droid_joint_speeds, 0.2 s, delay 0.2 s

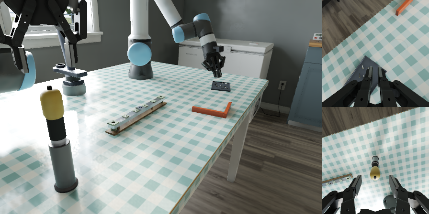R joints -14 -8 108 100 90 1, 508 -393 276, 0 1 -100, -26 -97 0, 63. L joints -36 0 145 163 68 109, 507 464 86, 46 -14 -88, -59 -79 -18, 11. Camera 843 -585 342, -49 78 -39, 84 54 3

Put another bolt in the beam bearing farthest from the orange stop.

[0.00, 0.00, 0.00, 0.00, 0.00, 0.00, 0.27, -0.59, 0.04, 0.22, 0.30, -0.26, 0.48, 0.87]
